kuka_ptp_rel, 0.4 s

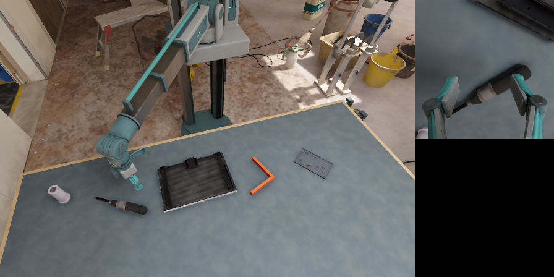R joints 36 84 172 172 0 -84 27, 696 -471 113, 0 0 -100, 89 45 0, 68. Torso joints 690. Base. Camera 1177 -277 909, -59 14 -79, 27 96 -3

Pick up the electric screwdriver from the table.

PTP_REL {A1 1.75, A2 0.42, A3 17.3, A4 17.2, A5 0.12, A6 -0.49, A7 21.41}
GRIP(74.2)
